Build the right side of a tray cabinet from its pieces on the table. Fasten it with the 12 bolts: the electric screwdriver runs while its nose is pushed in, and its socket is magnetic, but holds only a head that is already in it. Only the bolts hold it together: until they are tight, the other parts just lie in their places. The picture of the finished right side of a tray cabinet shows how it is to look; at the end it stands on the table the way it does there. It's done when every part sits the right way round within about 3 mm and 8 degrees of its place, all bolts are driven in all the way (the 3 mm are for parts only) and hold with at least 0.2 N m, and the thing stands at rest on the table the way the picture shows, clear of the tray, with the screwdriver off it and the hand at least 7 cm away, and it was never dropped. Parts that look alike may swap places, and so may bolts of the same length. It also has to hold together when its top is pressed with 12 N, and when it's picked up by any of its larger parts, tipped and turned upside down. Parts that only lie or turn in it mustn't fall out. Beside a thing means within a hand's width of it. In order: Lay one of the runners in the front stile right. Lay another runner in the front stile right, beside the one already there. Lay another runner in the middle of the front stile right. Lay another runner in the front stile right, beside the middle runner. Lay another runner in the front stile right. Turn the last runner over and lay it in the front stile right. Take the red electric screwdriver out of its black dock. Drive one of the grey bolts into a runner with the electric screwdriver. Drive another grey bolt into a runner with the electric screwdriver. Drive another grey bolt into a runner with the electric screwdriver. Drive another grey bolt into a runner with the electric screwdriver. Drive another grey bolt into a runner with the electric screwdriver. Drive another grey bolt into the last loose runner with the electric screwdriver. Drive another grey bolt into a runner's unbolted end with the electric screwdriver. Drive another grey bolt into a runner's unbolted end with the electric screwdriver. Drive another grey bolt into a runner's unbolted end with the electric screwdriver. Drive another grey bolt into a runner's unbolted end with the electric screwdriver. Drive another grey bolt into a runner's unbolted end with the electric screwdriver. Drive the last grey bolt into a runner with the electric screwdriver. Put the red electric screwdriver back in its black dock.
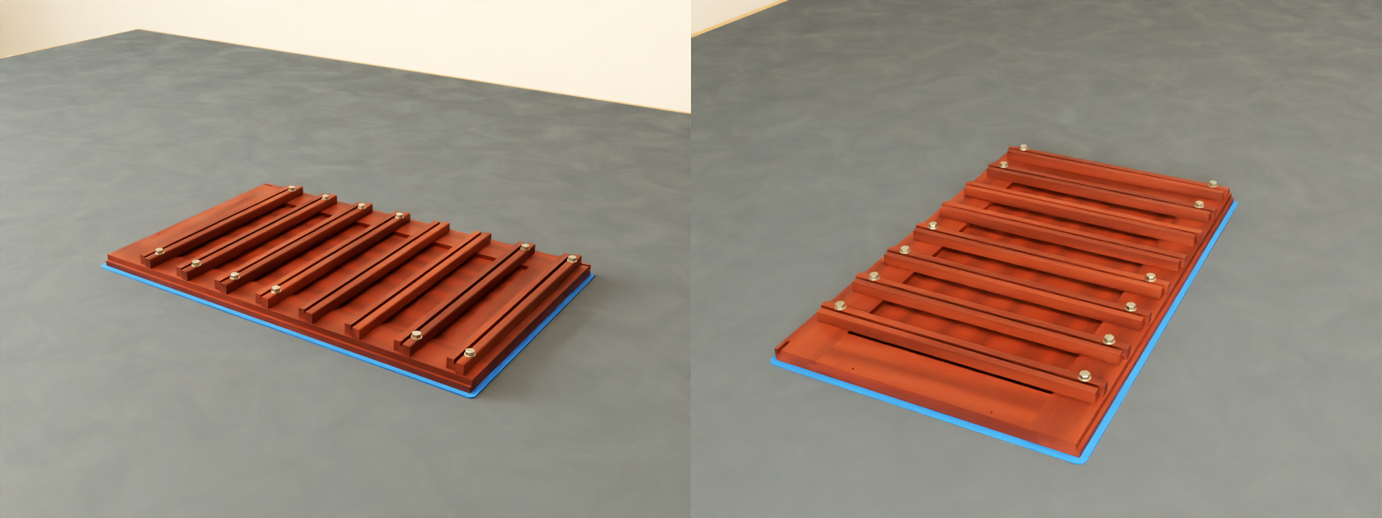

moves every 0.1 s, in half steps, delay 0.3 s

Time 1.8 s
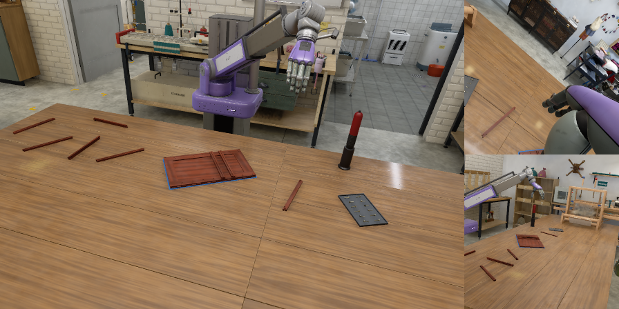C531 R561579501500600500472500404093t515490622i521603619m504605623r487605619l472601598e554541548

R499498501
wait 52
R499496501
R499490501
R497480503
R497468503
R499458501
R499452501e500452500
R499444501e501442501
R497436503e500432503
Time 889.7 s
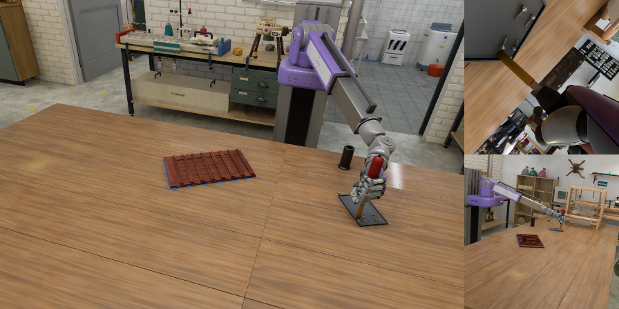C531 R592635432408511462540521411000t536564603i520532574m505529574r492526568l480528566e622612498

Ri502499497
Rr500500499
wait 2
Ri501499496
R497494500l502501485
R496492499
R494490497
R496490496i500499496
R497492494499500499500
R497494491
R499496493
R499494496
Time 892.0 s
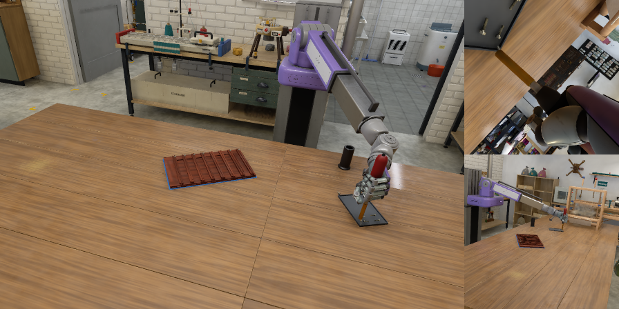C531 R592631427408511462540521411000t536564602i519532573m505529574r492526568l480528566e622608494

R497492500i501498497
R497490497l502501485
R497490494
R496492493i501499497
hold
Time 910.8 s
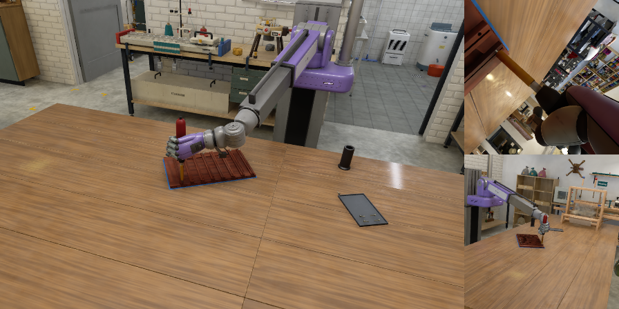C531 R452630481415510552451520415000t536564603i519531574m505529574r492526568l480528566e519609499

hold
R500500503r499500499
hold
R500502503
Rl502501486
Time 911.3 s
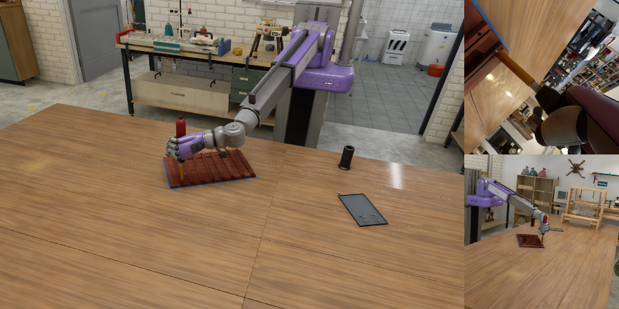C531 R452630481415510552451520415000t536564603i519531574m505529574r492526568l480528566e520609499

R500504500
hold
Rr501500498
R500502503
R500504503
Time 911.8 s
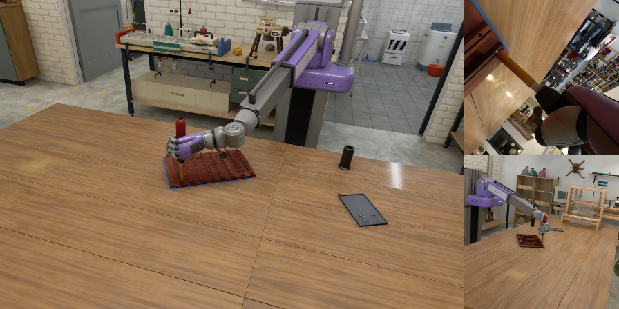C531 R452630481415511552451520415000t536564603i519531574m505529574r491526568l480528566e519609499

hold
hold
R499504501
hold
R501504501
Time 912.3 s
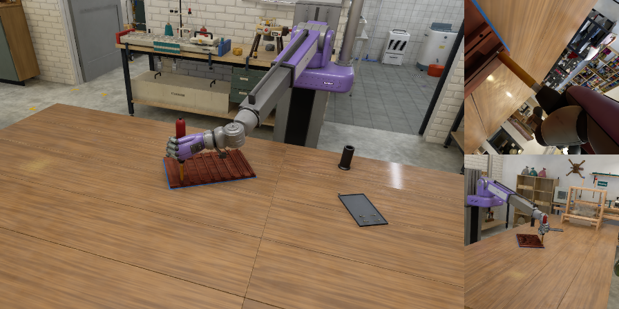C531 R452631481415511552451520415000t536564603i519531574m505529574r492526568l480528566e519609500

R501504501
hold
hold
R500506503
hold
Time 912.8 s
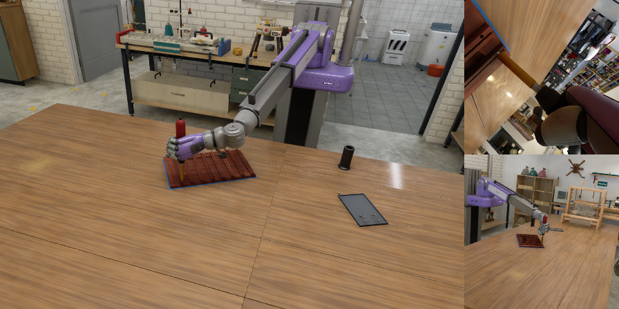C531 R452631481415511552451520415000t536564603i519531574m505529574r492526568l480528566e519609500

R500504500
R500504500
hold
Ri501499496
hold
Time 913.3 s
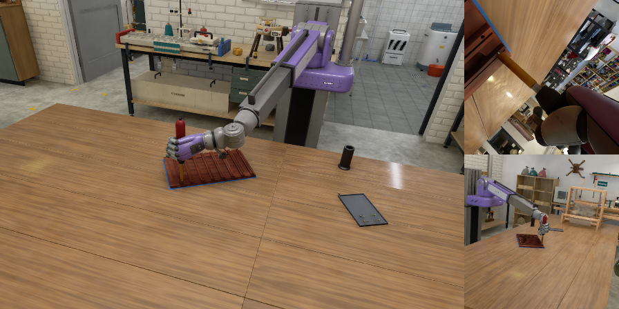C531 R452631481415511552451520415000t536564603i519531574m505529574r492526568l480528566e519609500

Rr499500499
hold
hold
hold
hold
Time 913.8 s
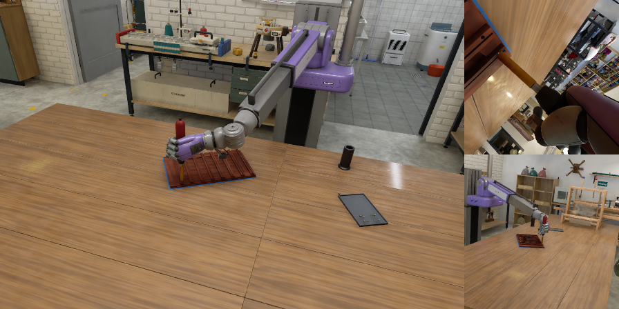C531 R452631481415511552451520415000t536564603i519531574m505529574r491526568l480528566e519609500

R500504503r501501498l502502487
hold
R501506501
hold
Rl502501486
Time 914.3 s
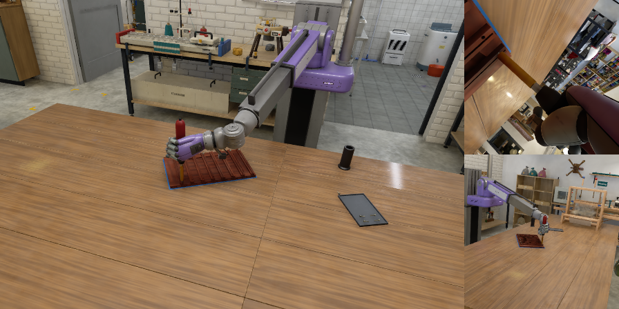C531 R452631481415511552451520415000t536564603i519531574m505529574r491526568l480528566e519610500

R499504501r500500499
hold
Rr500499499
R501506501
Rr500499498
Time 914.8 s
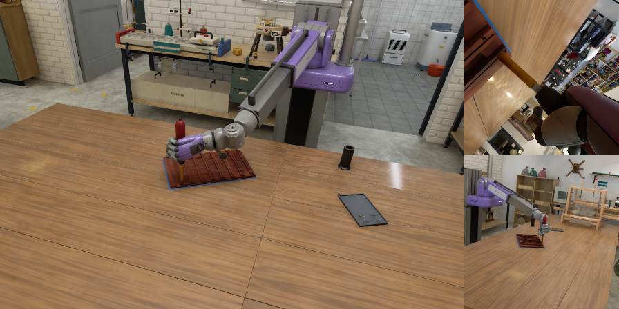C531 R452632481415511552451520415000t536564603i519531574m505529574r492527568l480528566e519610500

hold
hold
hold
Rl503501486
R499506501
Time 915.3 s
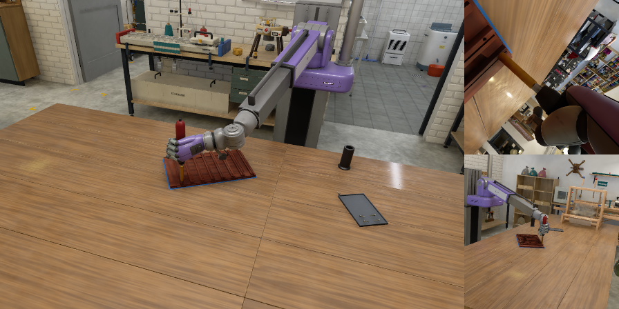C531 R452632481415512552451520415000t536564603i519531574m505529574r492526568l480528566e519610500

hold
hold
R501504501
hold
R501506501
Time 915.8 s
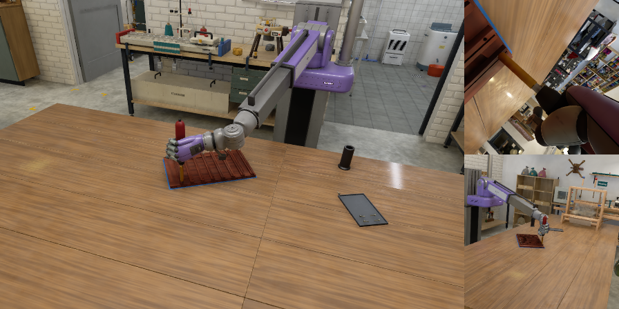C531 R452632481415512552451520415000t536564603i519531574m505529574r492526568l480528566e519610500

hold
Rr500500498l502501485
hold
hold
hold
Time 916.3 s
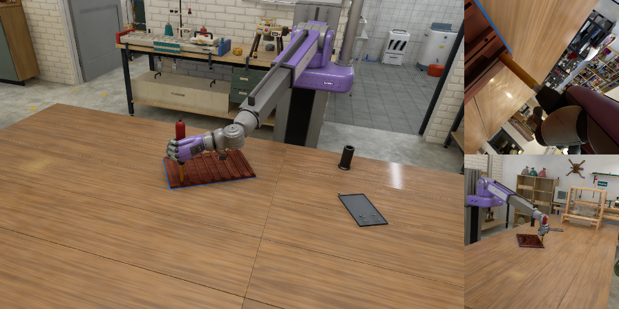C531 R452633481415512552451520415000t536564603i519531574m505529574r492526568l480528566e519610500

hold
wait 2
R500502500
R500498500
R500494500501500501500l503501485
R494496500500500494500i501500496
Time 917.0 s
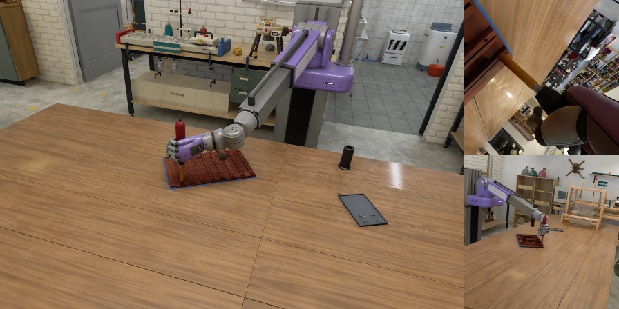C531 R452632481415512552451520415000t536564603i519531574m505529574r492526569l479528566e519610500

R490500501499500490500
R484504501497500486500
R484506501497500483500
R483506503496500482500
R484508504496500482500r500501498
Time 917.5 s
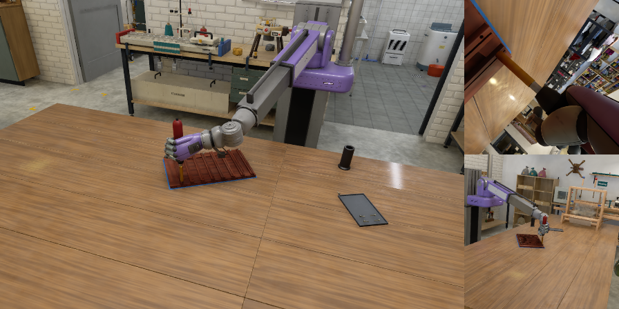C531 R450632481416517552452522415000t536564603i519532573m505529574r492526569l480528566e517607500

R484508504496500482500
R486508503496500482500
R486510503496500482500i501499496
R486510503496500482500
R486512505495502480500l502501484
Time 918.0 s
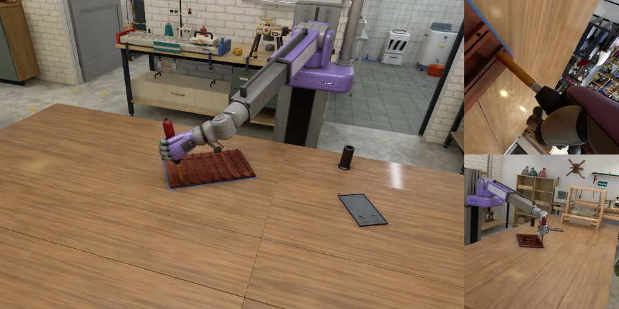C531 R446635482420531551456528414000t536564603i519532574m505529574r492527568l480528566e510602500

R486510505496500482500r500500497
R489510503496500484500
R492506500497500489500
R497500500499500493500
R500492500
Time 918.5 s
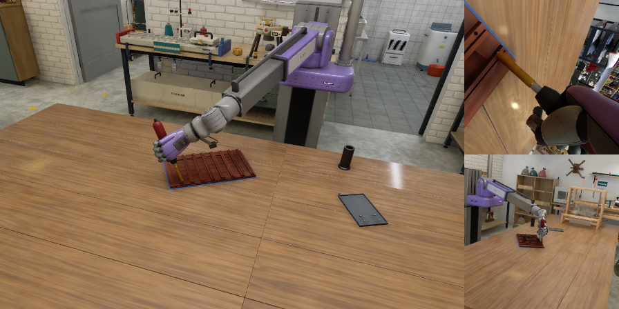C531 R443638482426544550461532414000t536564603i519532574m505529574r492526568l479528566e503599502

R499484499r501499498
R497480497
hold
R501492501r500500498l502501484
hold
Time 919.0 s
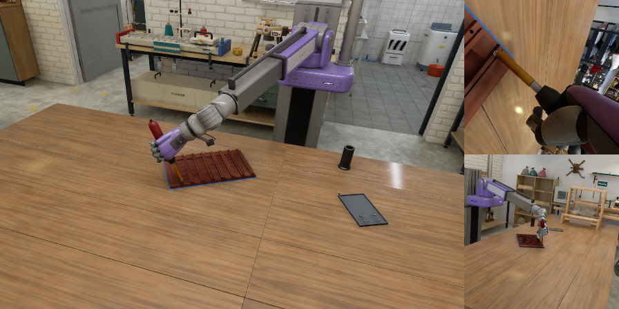C531 R442638482427547550462533413000t536564603i519532573m505529574r492526568l480528566e501597501

hold
hold
Rr499500498
hold
Rl503501484
hold
hold
hold
hold
Rl502501485
Ri500499496
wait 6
Rr500501498
Ri501499497
hold
hold
Rr500500498
hold
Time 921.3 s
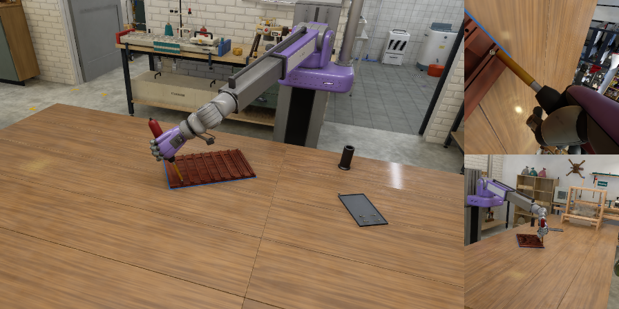C531 R442637482427547550462532414000t536564603i519531574m505529574r492526568l480528566e501596501

hold
hold
Rl502501486
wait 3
Rr500499498
hold
hold
R504496499
R513494490500498500500
R529490478499492501500
R549484461499486504500
R567480449500482506500r500500498
R580476442500478506500i501499497
R583474442499478504500
R586472445497478506500
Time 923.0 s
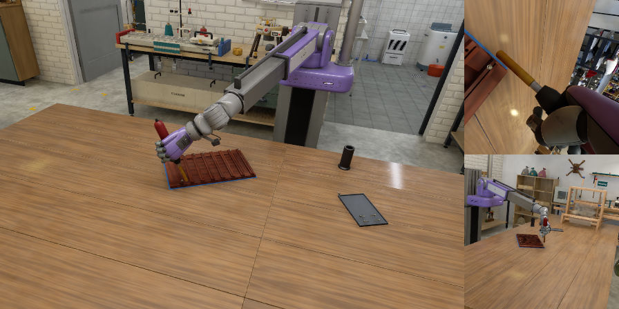C531 R450635474422544544468532411000t536564603i519531574m505529574r492526568l480528566e509595498

R590474444498478507500
R590476446498478507500
R587480449497478506500
R589484453497478506500
R591488456499478504500
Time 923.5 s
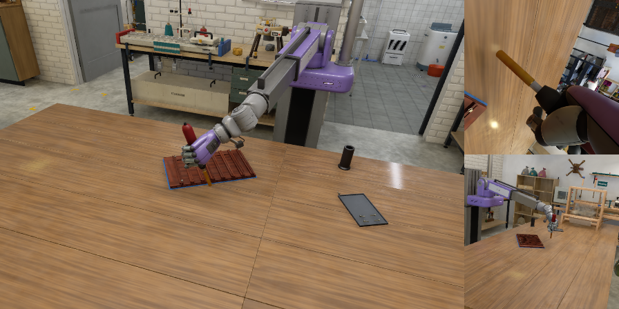C531 R471629459412539528483530406000t536564603i519531574m505529574r492526568l480528566e529593493

R594490459497476506500r499501498
R595490464497476506500
R598490466497478506500
R600490468497478506500
R598492469496478504500r500500498
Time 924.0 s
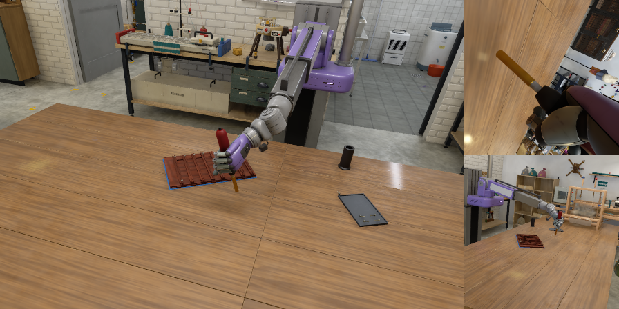C531 R494626447407534509500528404000t536564603i519531574m505529574r491526568l480528566e547593492

R598492472496478504500
R600490471497478503500
R604490469497478503500
R607490472496478504500l502502487
R609494478496478504500
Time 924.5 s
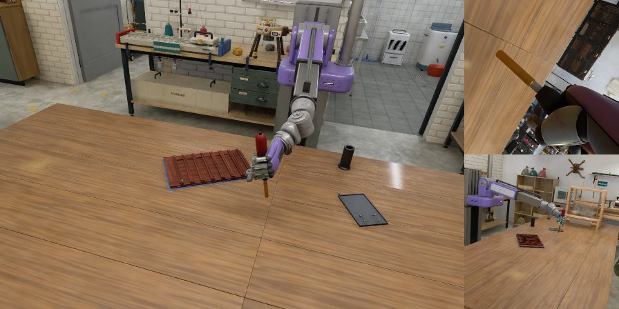C531 R516625439405530493515526405000t536564603i519531574m505529574r491526568l480528566e562594492

R606494484496478504500
R603494486496478504500
R603496486496478504500r500499498l502501486
R608500488496478504500
R609504492496478504500
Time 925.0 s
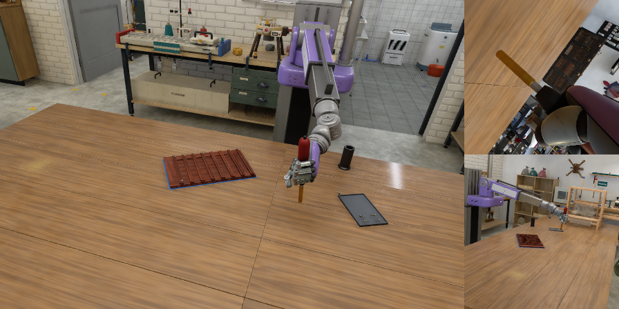C531 R543623432407525474532524408000t536564603i519531574m505529574r491526568l480528566e581595493

R609504498494478503500
R602502502494478503500
R597502506494478503500
R600504509494478503500
R604508510494478503500i501499496r501500498
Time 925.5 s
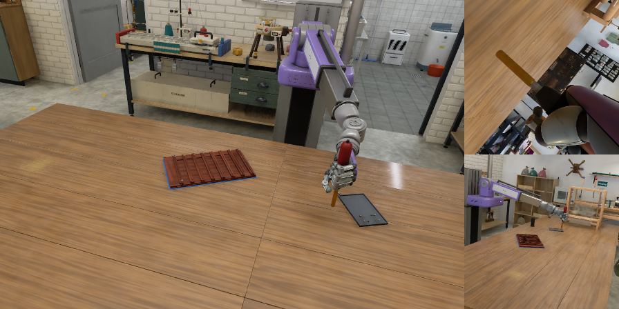C531 R573624428413518454549522415000t536564603i519531574m505529574r491526568l480528566e602599498

R606508512494478503500
R599506513494478503500
R592506514496480501500r500500498
R572510514496484501500
R546518511497490500500
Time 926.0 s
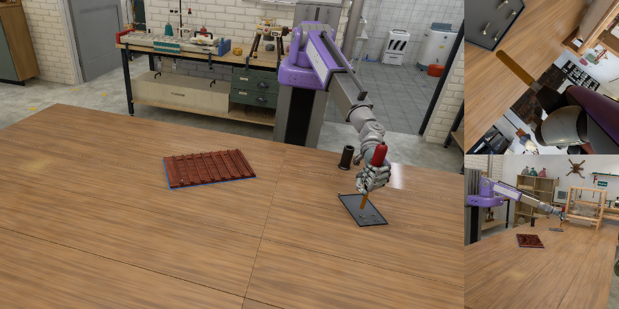C531 R597626429421513440561520424000t536564603i519531574m505529574r492526568l480528566e614602503

R525522506500494500500r499500498
R510518504
R501512504501498499500
hold
R497500503l502501485
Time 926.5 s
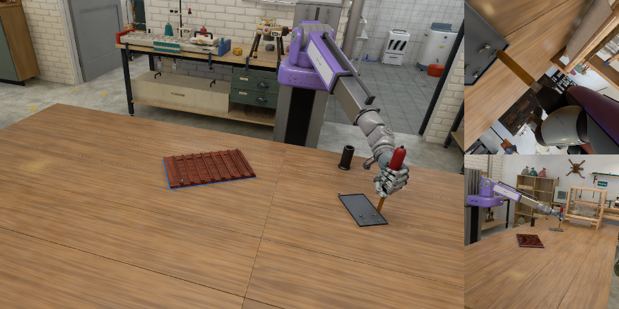C531 R611631431427510432569520430000t536564603i519531574m505529574r492526568l480528566e623608507

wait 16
Rl501501485
hold
hold
hold
Rl502501485
hold
hold
R496498504
R491502506501498499500
R490506507501496499500
R494506506
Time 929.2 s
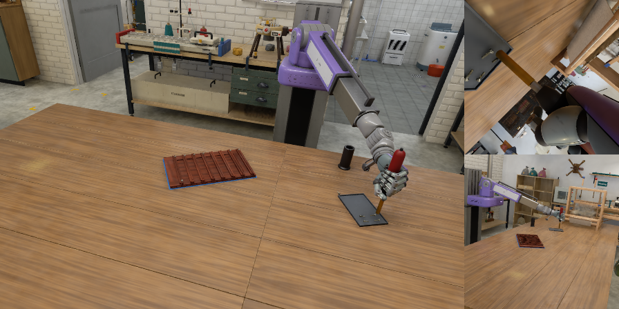C531 R611632431428510432569519430000t536564603i519531574m505529574r491526568l480528566e623609508

R496504504
R499502504501502499500i500500497r500500498
R496500504500508500500
R494498506500516500500
R491498506500524500500
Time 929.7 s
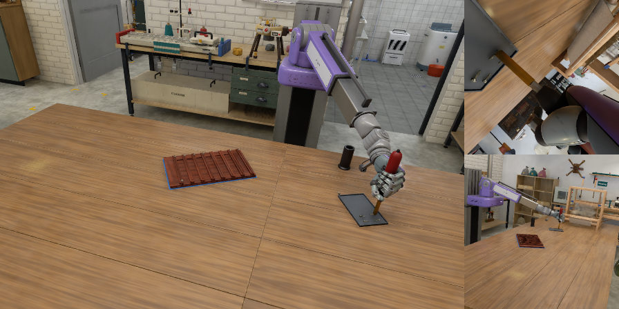C531 R610634432429511431570520431000t536564603i519531573m505529574r492526568l480528566e621610509

R493498507501530499500
R494498508501530499500l503501485
R494498508500530500500i501499497
R493498510500530500500
R494498508500532500500
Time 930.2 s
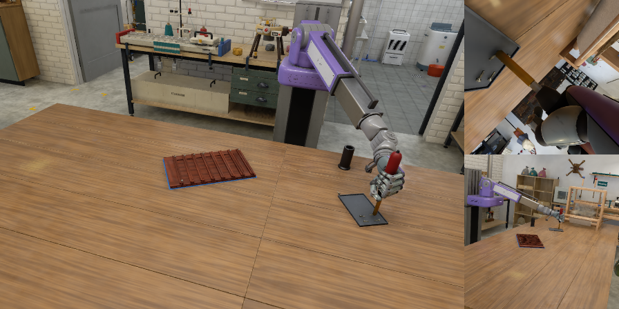C531 R608634433418511444557520420000t536564602i519532573m505529574r492526568l480528566e626611507

R494498508500532500500l502501485
R494498508500532500500
R494498508500530500500
R493498510500530500500
R493500510500530500500
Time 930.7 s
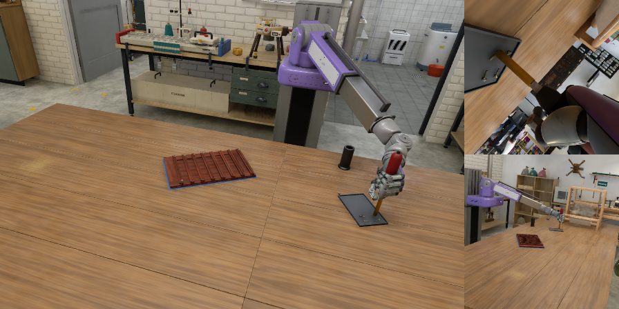C531 R606634436406511469533520408000t536564602i519532573m505529574r492526568l480528566e637611500

R493498510499530501500
R494498511499530501500
R493498513500528500500
R490498515500522500500l502501485
R481498521
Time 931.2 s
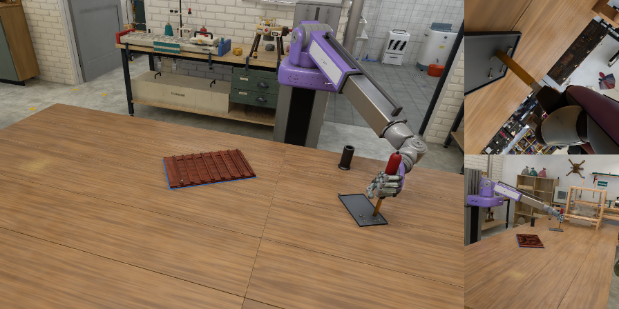C531 R605634439401511493509519402000t536564602i519532573m505529574r492526568l480528566e643611492

R477498528
R474498531
R475498529i501498497
R475498529
R477498528
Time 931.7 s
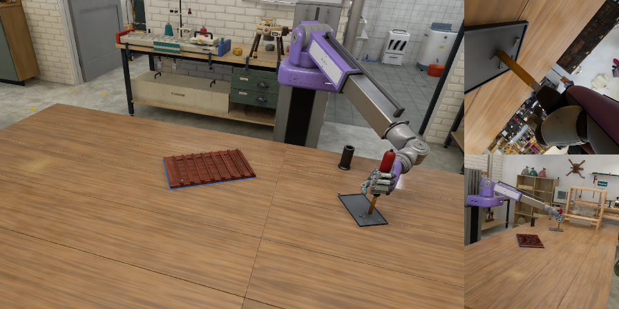C531 R601634445401512503500519402000t536564602i519532573m505529574r492526568l480528566e642611493

R477496531
R477496531
R475498529
R474498531
R473498532i501499496
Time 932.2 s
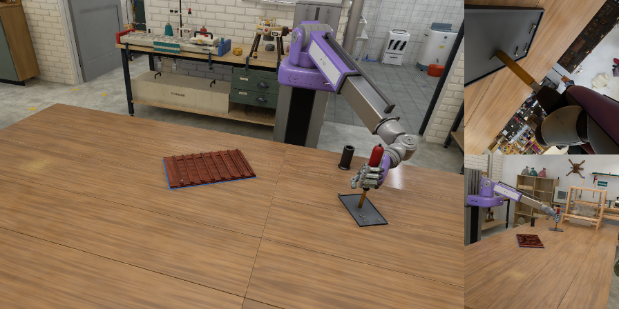C531 R596634451401512503500519402000t536564603i519531574m505529574r492526568l480528566e638611499

R474498531
R475498526
R481498521r500501498
R486498517501502501500i501500497
R490498513501506501500
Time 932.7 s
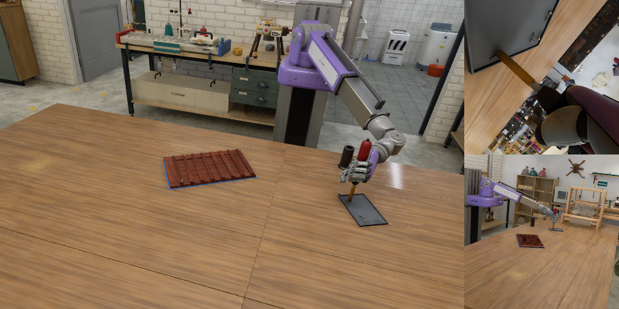C531 R590634458401511502500519402000t536564603i519531573m505529574r492526568l480528566e632611506

R494500511500512500500
R494500511500518500500
R494498511500520500500r500500499
R494498511501518501500
hold
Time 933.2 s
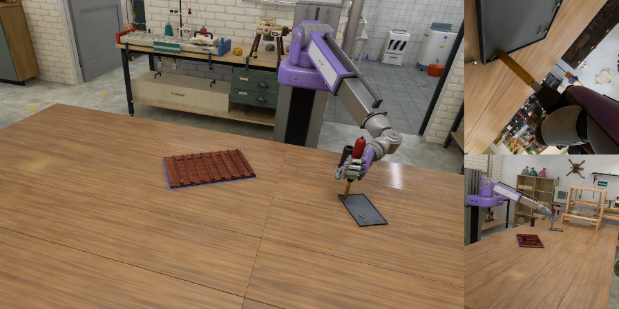C531 R587634462401512508495519402000t536564603i519532574m505529574r492527568l480528566e631611508

R497496506500506503500
R499492504r500499498
R500486500
R500484494
R500486494
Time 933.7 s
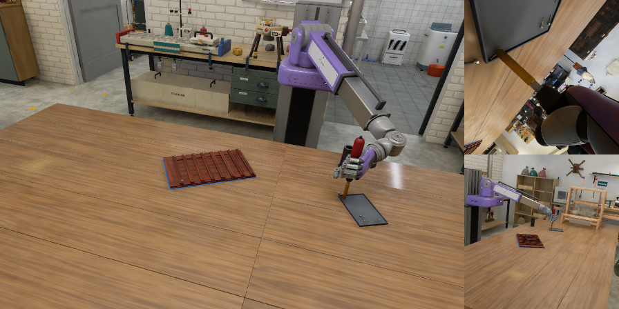C531 R587634464402511518484520403000t536564603i519532573m505529574r492527568l480528566e632611505

Ri501499497
hold
hold
Rr500500499
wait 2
Rl502501486
hold
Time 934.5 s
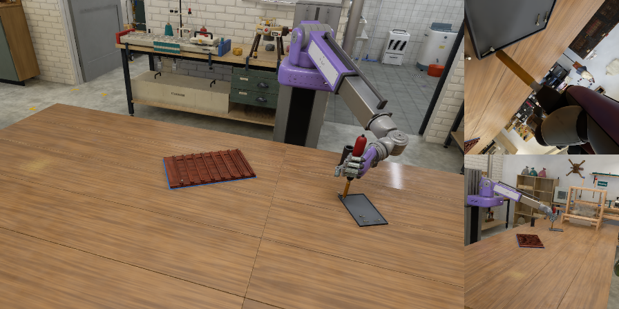C531 R587632463402510518484520403000t536564603i519532574m505529574r492526568l480528566e633609503

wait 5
R501496504499504499500r499500498
R507496504499514499500i501498496
R511500506500522497500
R510506504500520497500
R506510503499514499500
R499506504
R496500507
R493496510
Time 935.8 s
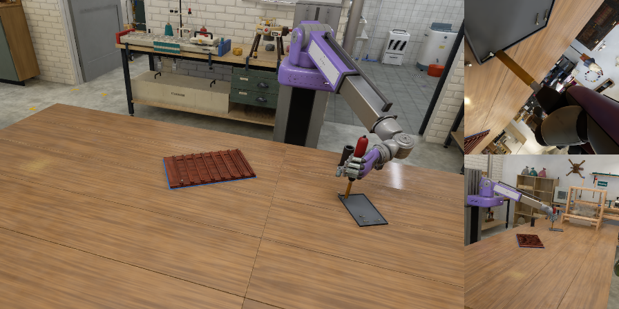C531 R589632464405511529473520406000t536564603i519531573m505529574r491526568l480528566e636610498

R493496507i501499497r500500499
R493492504
R493488504
R491486506
R491486508
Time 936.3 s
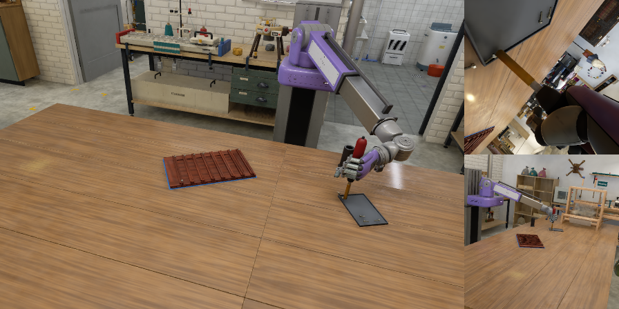C531 R588633465406511532471519406000t536564603i519531574m505529574r491526568l480528566e635611498

R494488511
R494490514i501500497
R494494514
R494494511
R497494508
